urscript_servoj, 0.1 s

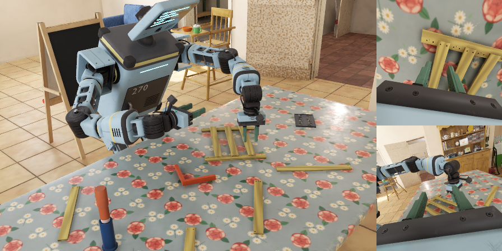R joints 98 47 -62 79 -21 63 -82, 591 -152 270, 0 100 0, 100 0 0, 58. L joints 123 7 -109 47 -76 78 -5, 663 105 66, 0 1 -100, -68 -73 -1, 37. Torso joints 356. Base. Camera 1505 -1066 810, -65 62 -43, 70 71 -4
servoj([1.7052, 0.8127, -1.0903, 1.3780, -0.3668, 1.0912, -1.4357]) # right
rq_move(121) # right
servoj([2.1452, 0.1305, -1.8978, 0.8273, -1.3254, 1.3679, -0.0815]) # left
rq_move(170) # left
set_torso([0.356])
set_base([0.000, 0.000, 0.0000])

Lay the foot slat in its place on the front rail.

servoj([2.1504, 0.1274, -1.8941, 0.8229, -1.3221, 1.3765, -0.0842]) # left
